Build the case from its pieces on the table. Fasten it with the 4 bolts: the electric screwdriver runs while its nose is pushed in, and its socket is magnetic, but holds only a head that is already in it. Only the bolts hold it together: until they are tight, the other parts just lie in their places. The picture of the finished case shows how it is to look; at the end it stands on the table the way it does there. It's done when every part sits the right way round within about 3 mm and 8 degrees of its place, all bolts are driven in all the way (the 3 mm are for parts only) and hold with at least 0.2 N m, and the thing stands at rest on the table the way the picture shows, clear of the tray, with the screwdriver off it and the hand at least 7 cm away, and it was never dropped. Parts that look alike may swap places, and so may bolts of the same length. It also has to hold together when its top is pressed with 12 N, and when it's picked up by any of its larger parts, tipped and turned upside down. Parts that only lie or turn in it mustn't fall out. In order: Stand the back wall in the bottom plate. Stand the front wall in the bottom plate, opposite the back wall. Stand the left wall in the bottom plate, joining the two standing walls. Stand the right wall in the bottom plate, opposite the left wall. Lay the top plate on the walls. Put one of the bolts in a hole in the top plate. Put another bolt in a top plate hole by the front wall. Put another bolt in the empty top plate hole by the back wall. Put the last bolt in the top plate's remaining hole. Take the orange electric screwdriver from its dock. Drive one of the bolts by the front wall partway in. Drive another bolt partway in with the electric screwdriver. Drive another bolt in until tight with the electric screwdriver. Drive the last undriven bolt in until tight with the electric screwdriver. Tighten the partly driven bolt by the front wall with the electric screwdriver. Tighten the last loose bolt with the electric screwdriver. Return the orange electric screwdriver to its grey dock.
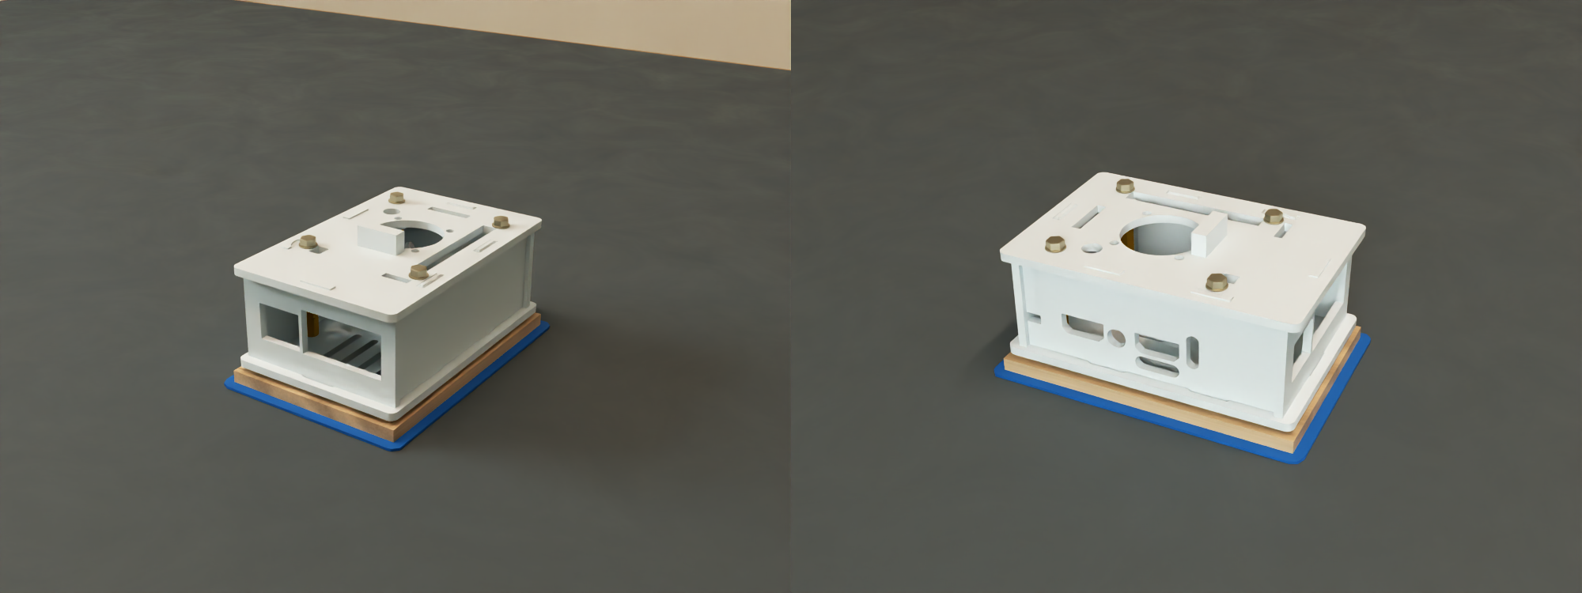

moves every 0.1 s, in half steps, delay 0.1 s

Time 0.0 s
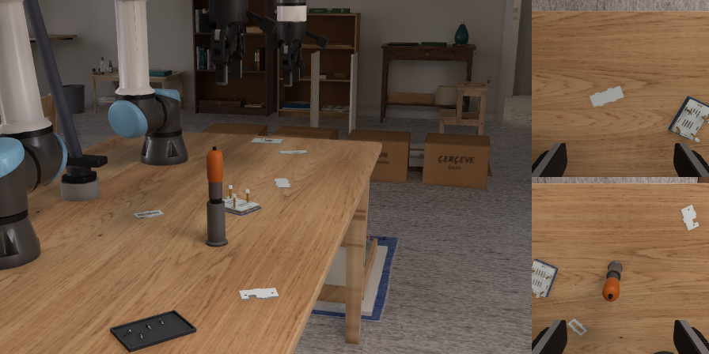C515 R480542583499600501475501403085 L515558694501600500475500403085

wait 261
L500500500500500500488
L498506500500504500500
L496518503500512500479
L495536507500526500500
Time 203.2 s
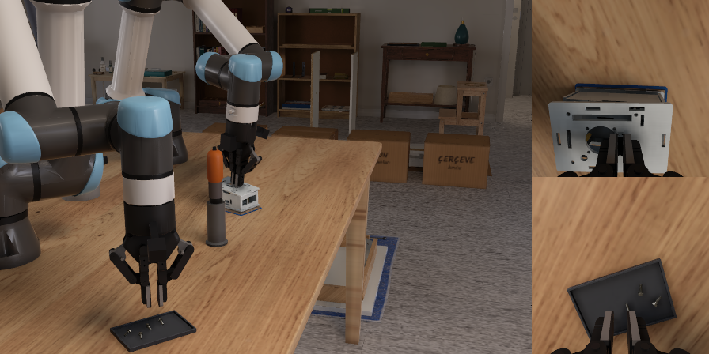C515 R455613490500600501404500474012 L480611650491599512577514438004

L500498500
L500498502500498500500
hold
L500498500500502500500
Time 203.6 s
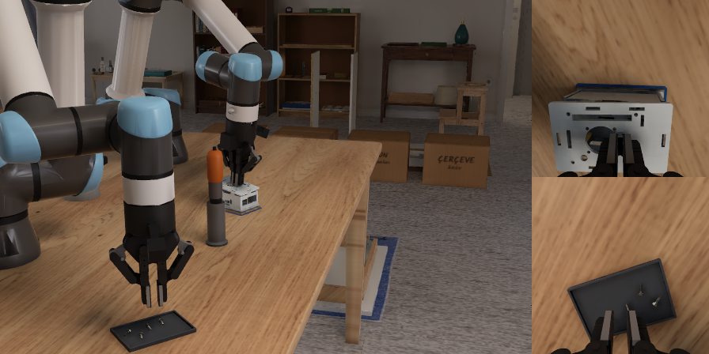C515 R455613490500600501404500474012 L480611650491599512577514438004

L500498498
L500498498500498500500
L500496500
L500494500500500500500
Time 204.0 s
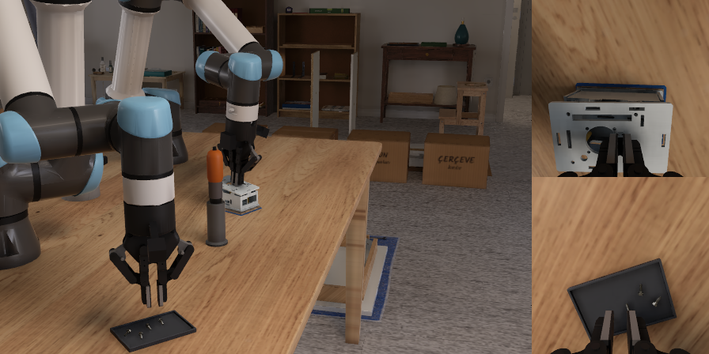C515 R455613490500600501404500474012 L480611649491599512577514438004

L498492502
L498490502
L503480506
L510470511498500498500
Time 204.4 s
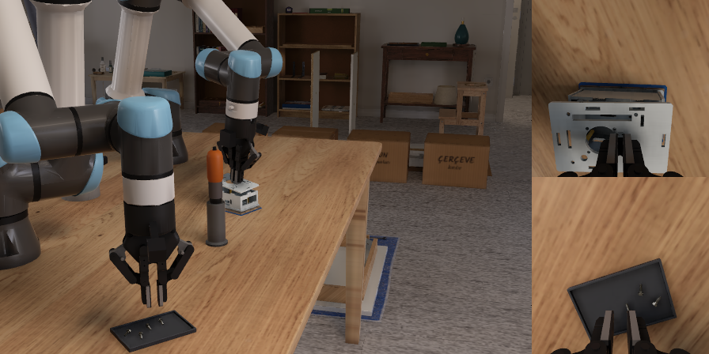C515 R455613490500600501404500474012 L480608650491599512577514438004

L517458520493500497500
L524448529492500497500
L527444534491500495500
L527448534491500495500
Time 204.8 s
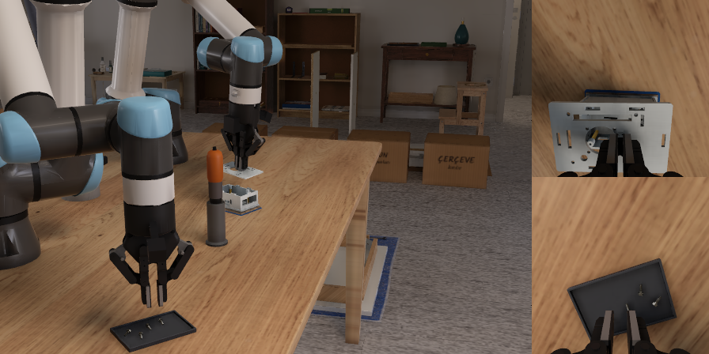C515 R455613490500600501404500474012 L485598655494600506577509437004

L522462527491500495500
L515474518
L507486509498500498500
hold
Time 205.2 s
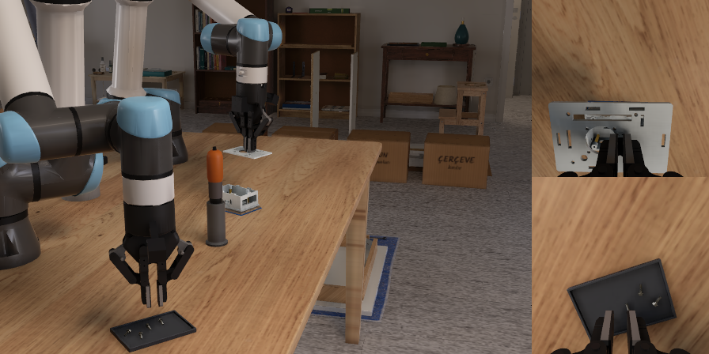C515 R455613490500600501404500474012 L489591660496600501577504437004

L500500500
hold
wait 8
L498506498
L497514492504500501500
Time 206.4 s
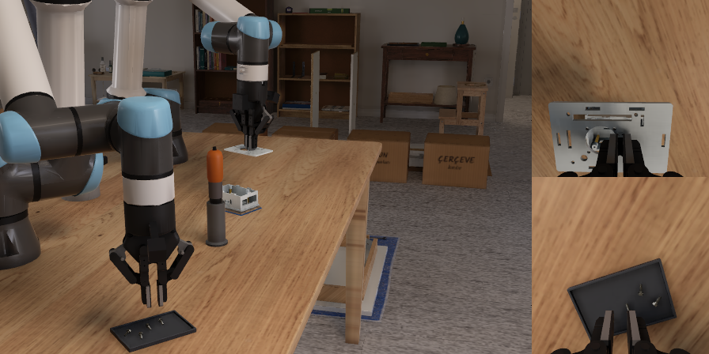C515 R455613490500600501404500474012 L489591660497600501577503437004

L492528487507500505500
L489538481509502507500
L485548478511500506500
L482552476513500508500
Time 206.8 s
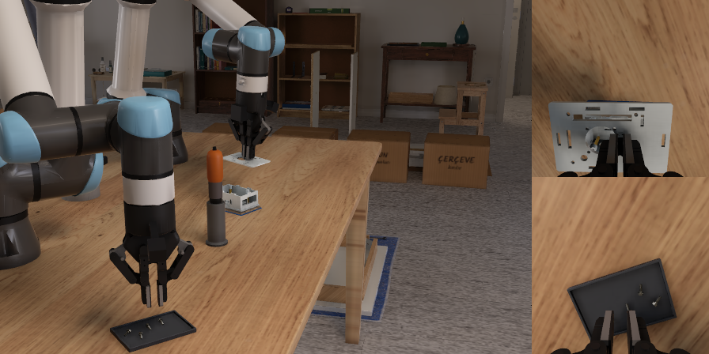C515 R455613490500600501404500474012 L486599656492599508577511437004

L485550478511500508500
L487544480509500507500
L487530484507500505500
L491520491505500503500
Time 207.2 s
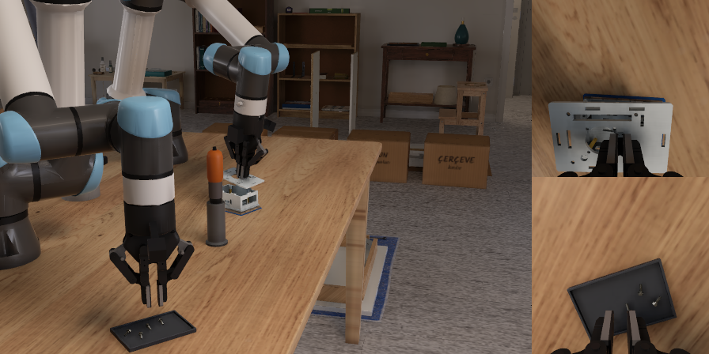C515 R455613490500600501404500474012 L483609652487598516576520438004

L495510497
hold
hold
hold
hold
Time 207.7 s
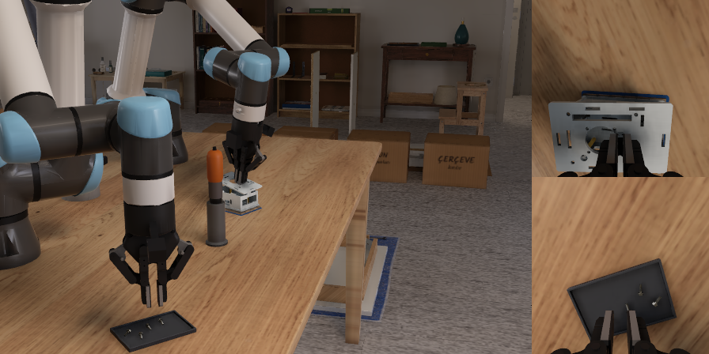C515 R455613490500600501404500474012 L482610651487598516576521438004

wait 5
L500498498
L497498494
L493498491500500498500
L490500489
L492502489500500498500
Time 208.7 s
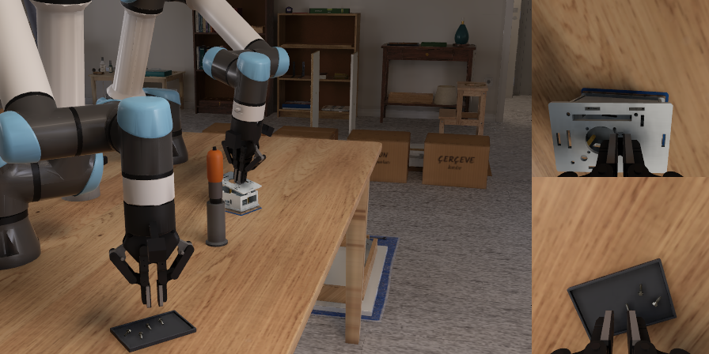C515 R455613490500600501404500474012 L481609650487598516576520438004

L495504493
L497504496
L500504498
L500504500
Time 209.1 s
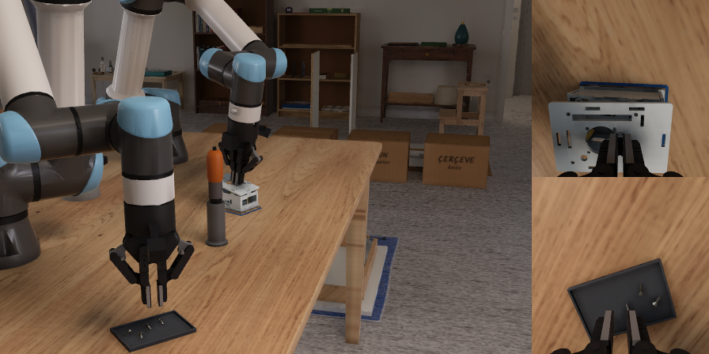C515 R455613490500600501404500474012 L480610649488598516576520438004

L498502502
hold
L498500500
L496500503
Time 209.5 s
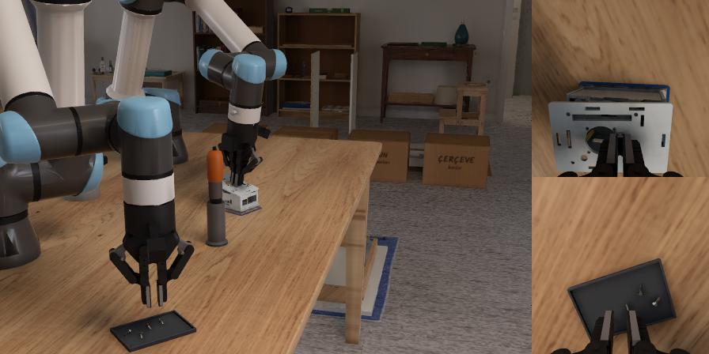C515 R455613490500600501404500474012 L480611649488598516576520438004

L498500502
L500500500
hold
hold
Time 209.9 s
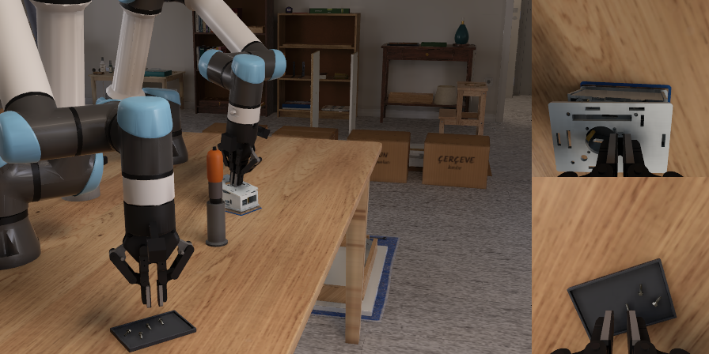C515 R455613490500600501404500474012 L480611649488598516576520438004

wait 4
L500502500498502498500
L502504500497502496500
L500504500497500494500
L500504500497500494500
